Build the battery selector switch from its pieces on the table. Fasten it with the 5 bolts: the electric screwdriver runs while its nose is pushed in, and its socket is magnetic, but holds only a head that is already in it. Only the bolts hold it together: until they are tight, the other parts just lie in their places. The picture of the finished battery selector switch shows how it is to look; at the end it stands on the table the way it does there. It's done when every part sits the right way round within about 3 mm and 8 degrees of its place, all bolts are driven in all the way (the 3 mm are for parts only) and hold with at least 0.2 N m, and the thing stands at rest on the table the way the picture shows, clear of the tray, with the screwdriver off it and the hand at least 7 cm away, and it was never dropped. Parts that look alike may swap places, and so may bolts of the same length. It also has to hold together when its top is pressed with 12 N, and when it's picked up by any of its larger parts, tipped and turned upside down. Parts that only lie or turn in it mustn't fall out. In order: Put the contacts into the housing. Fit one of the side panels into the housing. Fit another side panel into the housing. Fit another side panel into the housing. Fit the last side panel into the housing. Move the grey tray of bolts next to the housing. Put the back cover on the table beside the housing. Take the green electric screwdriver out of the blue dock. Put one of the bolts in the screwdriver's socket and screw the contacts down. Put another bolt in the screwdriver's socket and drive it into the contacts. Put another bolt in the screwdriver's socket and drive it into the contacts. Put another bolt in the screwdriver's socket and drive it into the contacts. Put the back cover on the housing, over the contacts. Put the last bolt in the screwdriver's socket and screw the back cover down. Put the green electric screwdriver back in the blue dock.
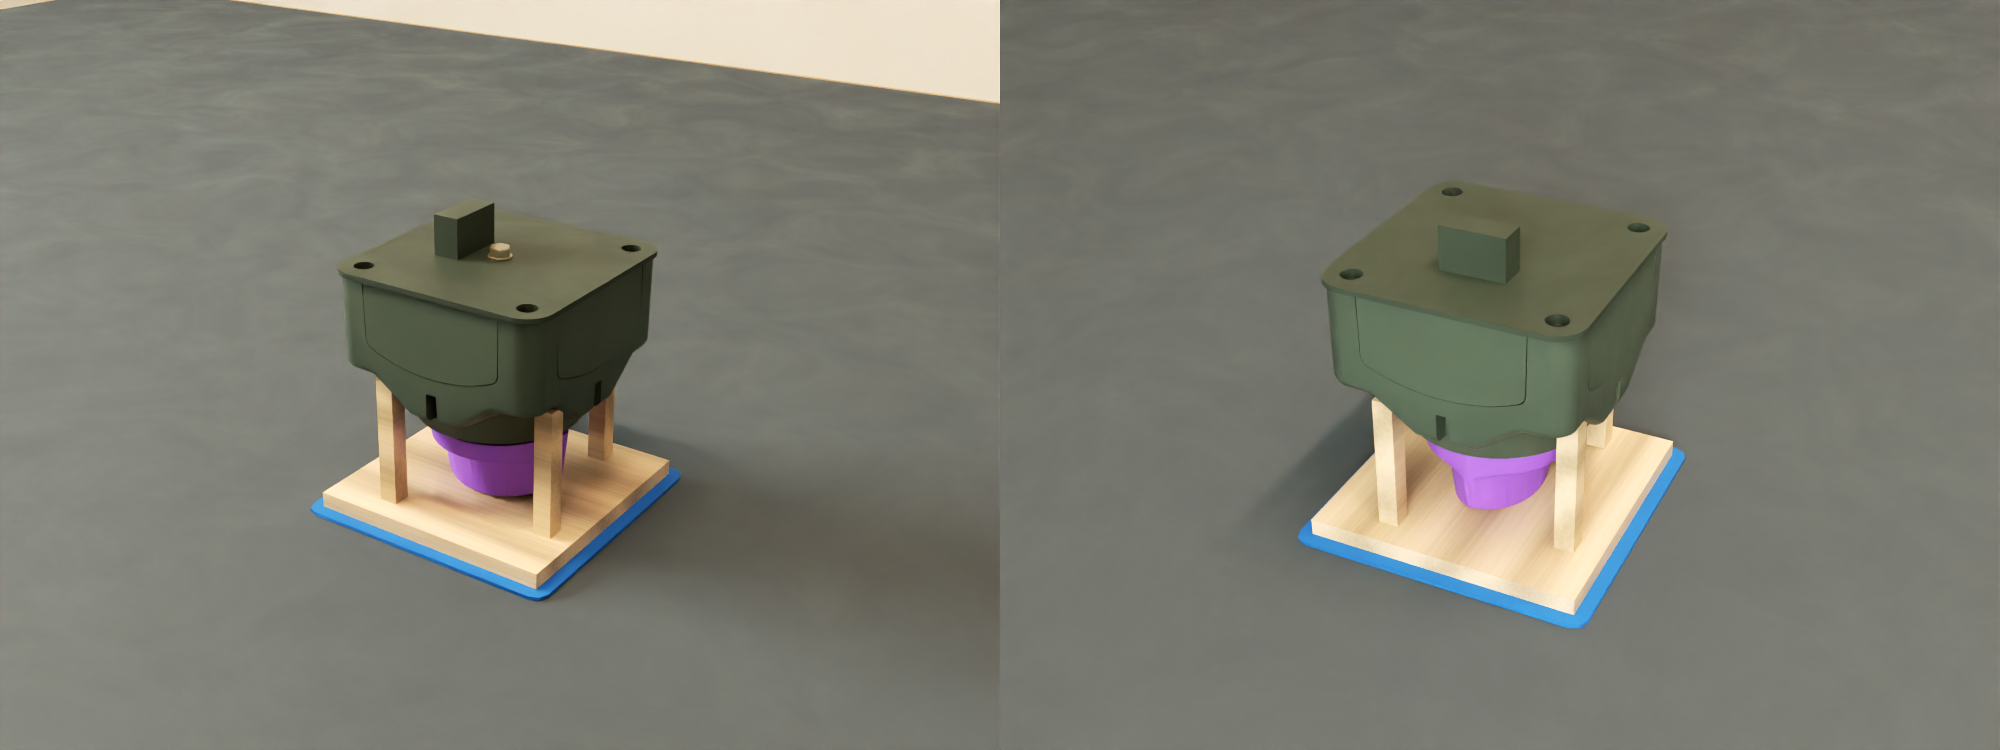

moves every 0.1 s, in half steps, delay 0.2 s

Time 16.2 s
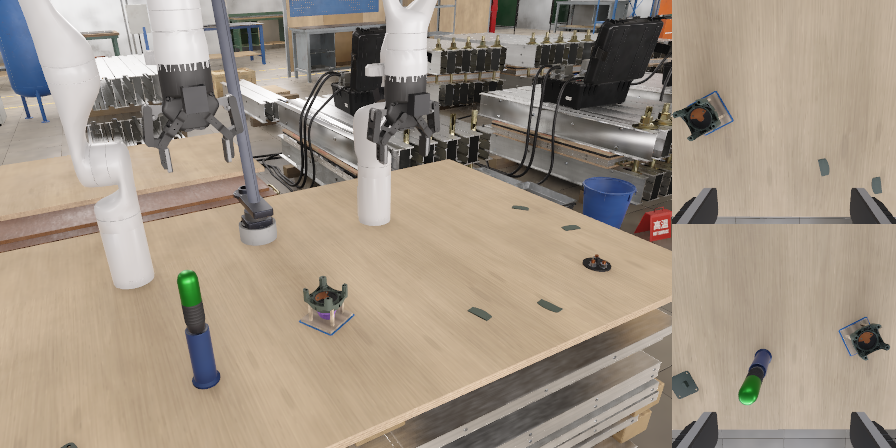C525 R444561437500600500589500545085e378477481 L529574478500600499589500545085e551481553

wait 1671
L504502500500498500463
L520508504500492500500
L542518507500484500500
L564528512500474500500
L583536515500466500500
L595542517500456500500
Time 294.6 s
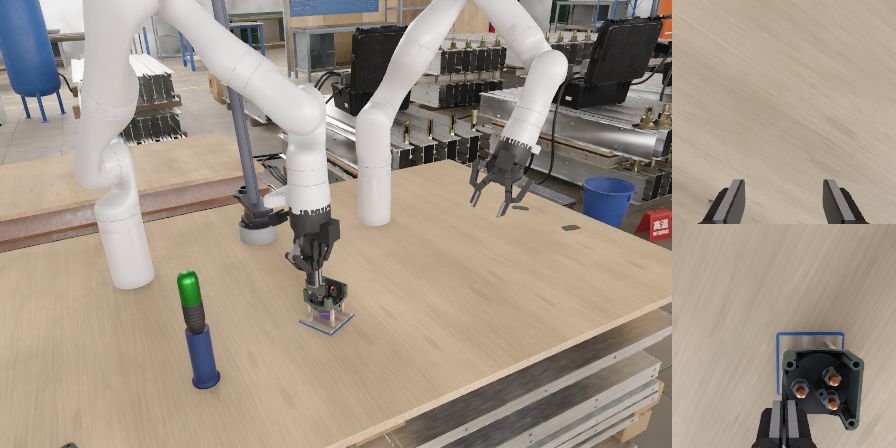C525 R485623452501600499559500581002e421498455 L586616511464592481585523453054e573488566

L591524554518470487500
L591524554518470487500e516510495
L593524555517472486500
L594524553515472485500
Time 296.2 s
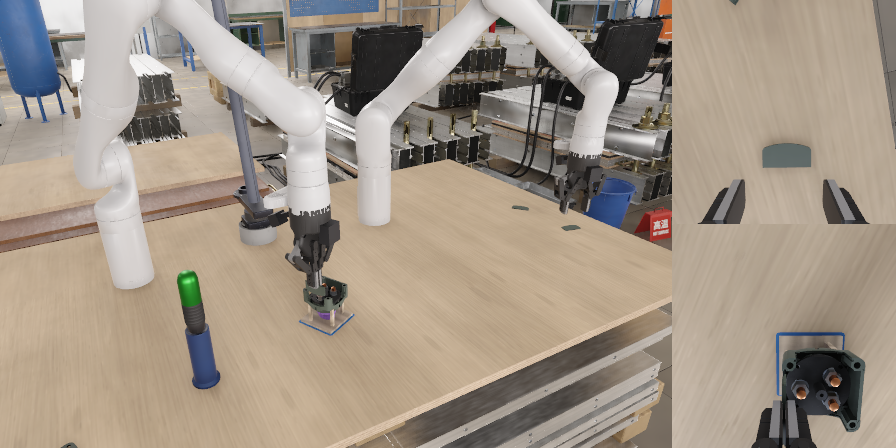C525 R485624451501600499559500581002e421498455 L653637552500600500598500522054e595505562

hold
hold
hold
hold
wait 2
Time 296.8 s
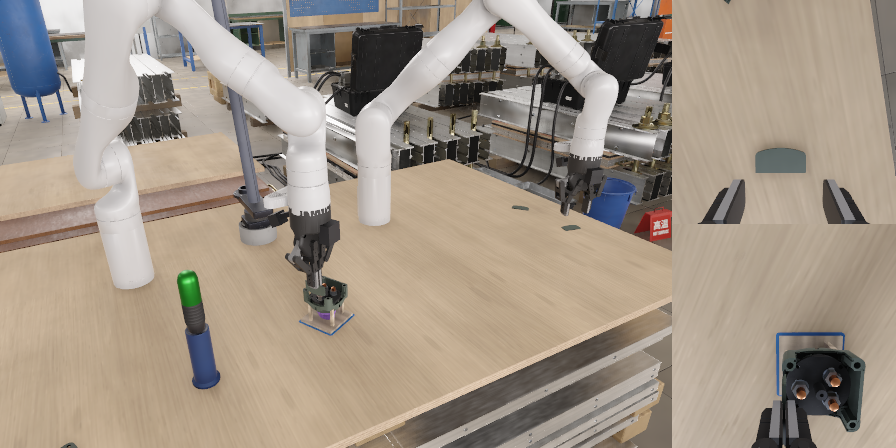C525 R485624451501600499559500581002e421498455 L653638552500600500597500522054e595505562

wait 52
R500502500499500502500
R500504500
R500506500497500501500
R500506500
hold
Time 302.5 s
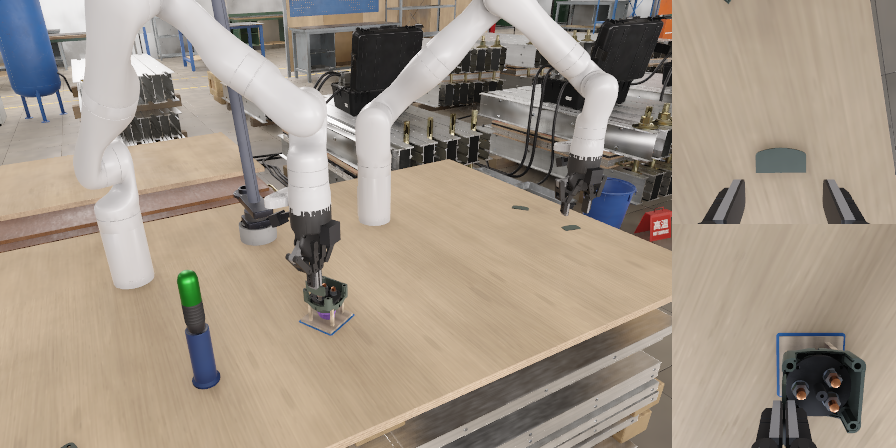C525 R485624452500600499559501581002e421498455 L653638552500600500597500522054e595505562

R500504500
R500504500
R500504500
R500504500
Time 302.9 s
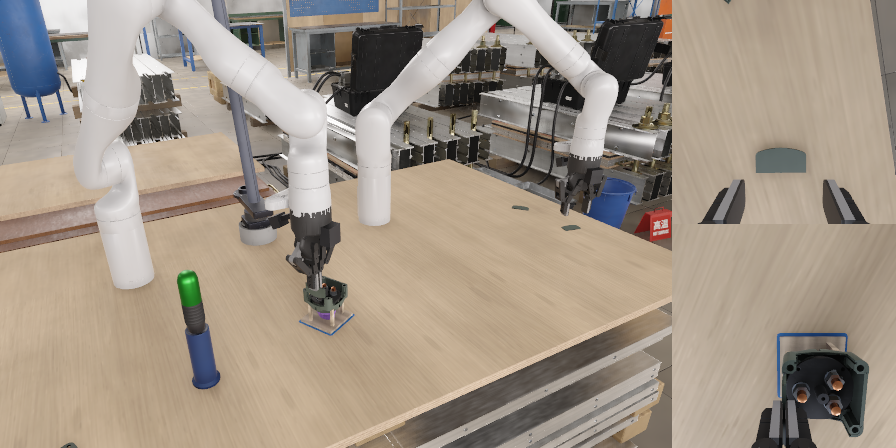C525 R485625452500600498559502581002e422498455 L653638552500600500597500522054e595505562

R500506500
R499506502
R499504502
hold
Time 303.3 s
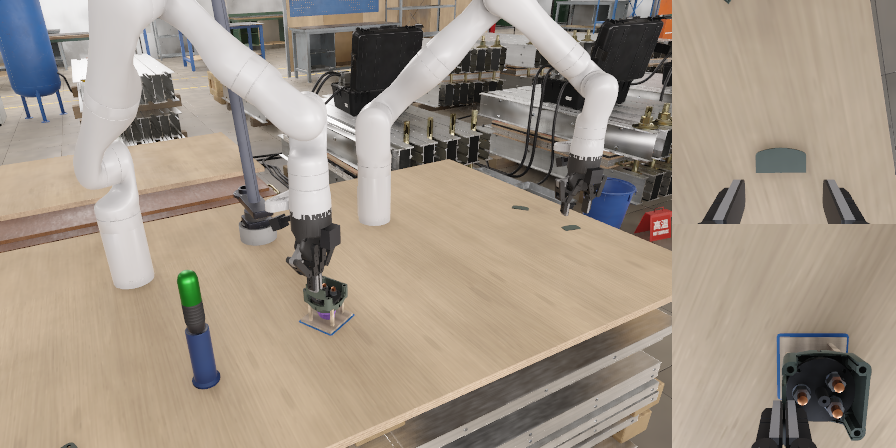C525 R485626451500600498559502581002e422499455 L653638552500600500597500522054e595505562

R500502500
hold
hold
hold
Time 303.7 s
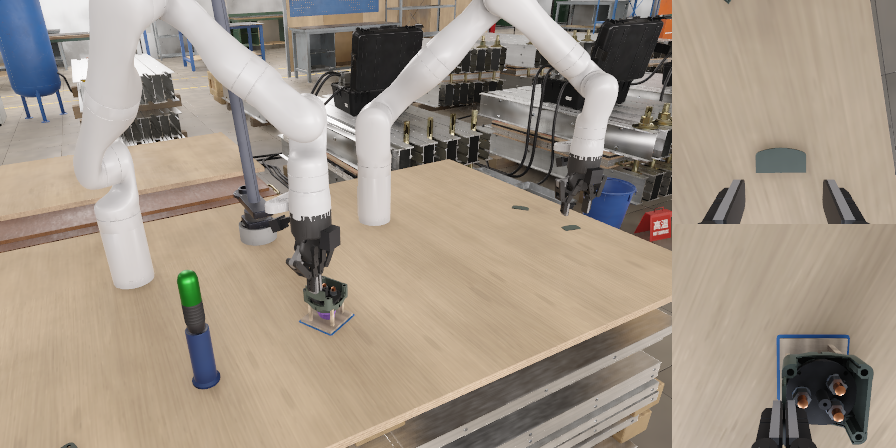C525 R485627452500600498559502581002e423499455 L653638552500600500597500522054e595505562

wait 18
R500502500
R500506500
R500510500
R500512500
R500510500
R500506500
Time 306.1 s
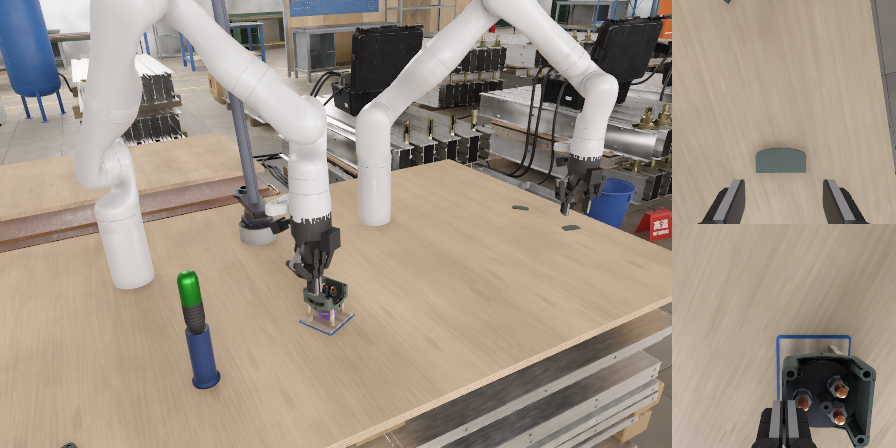C525 R485628452500600498559502581002e423499455 L653638552500600500597500522054e595505562

R500502500
R500502500
hold
hold
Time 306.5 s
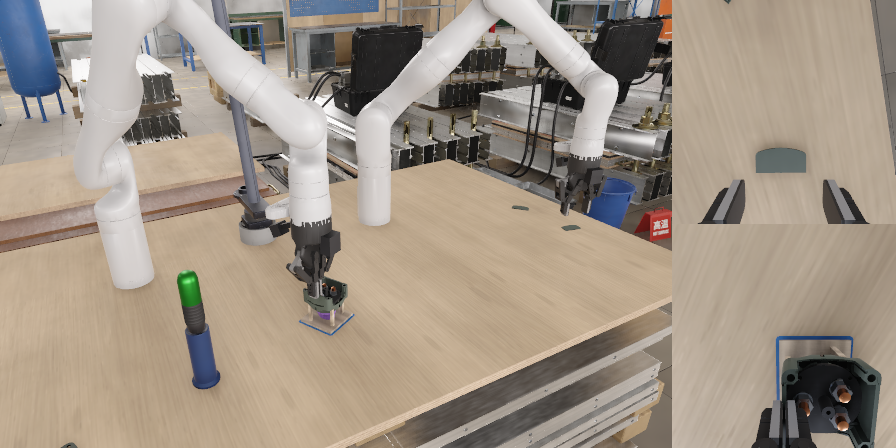C525 R485629452500600498559502581002e424500454 L653638552500600500597500522054e595505562

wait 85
R500500500500500500514
L500508500
L497518501e508506507
R505502507502498501487 L496532500
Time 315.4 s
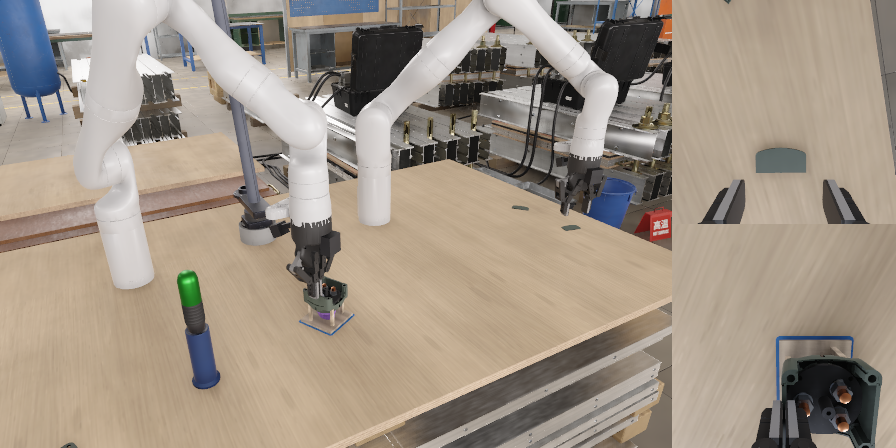C525 R485630452500600498559502581002e424500454 L653638552500600500597500522054e595505562

R500500500 L497538501
R500494500 L496538498
R500488500 L498528499
R500478500 L500516500
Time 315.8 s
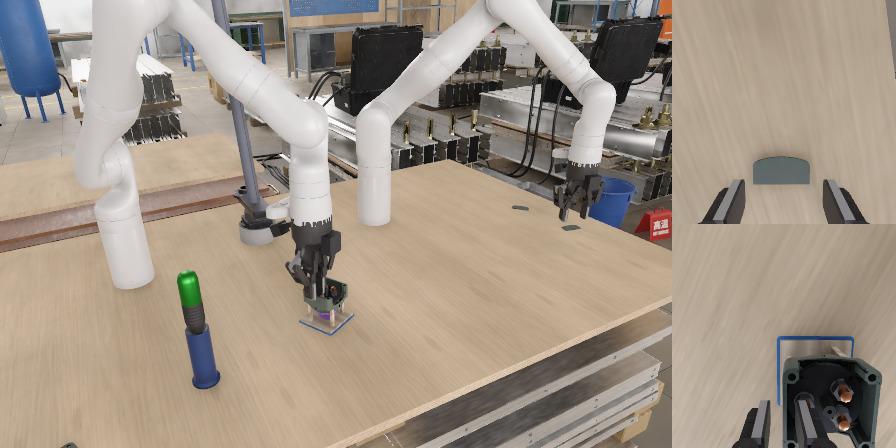C525 R485629452499600498558502581006e424500454 L653645552500600500597500522054e598509562

R500476500 L500512500
R500480500 L500508500
hold
L500502500
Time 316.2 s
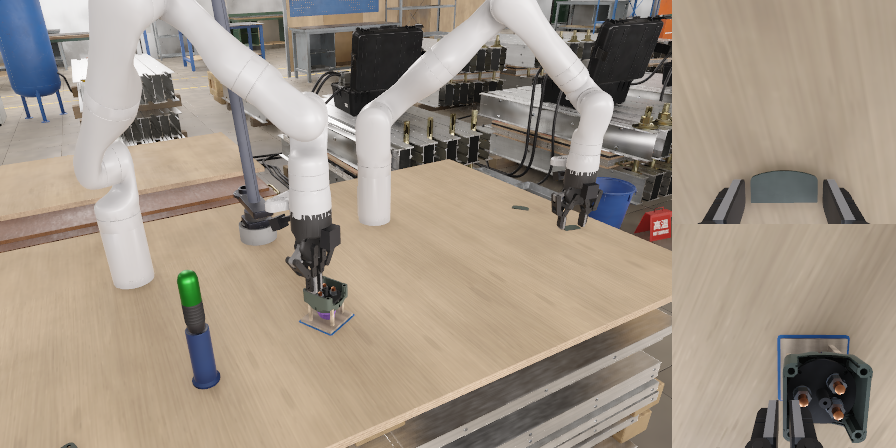C525 R485625451499600498558502581008e422499455 L653648552500600500597500522054e600510562

L501502498500498500485
hold
L500502500
L500504500
